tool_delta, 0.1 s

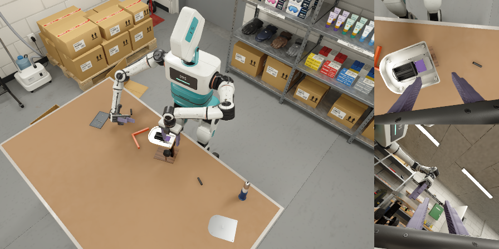R -373 1395 1113, 59 -54 -59, -80 -45 -39, 42. L -96 1369 940, 0 100 0, 87 0 -50, 82. Base. Camera 1615, 0 79 61, 100 0 0

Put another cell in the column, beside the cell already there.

R500500500 L490550499500500511500 B500500500
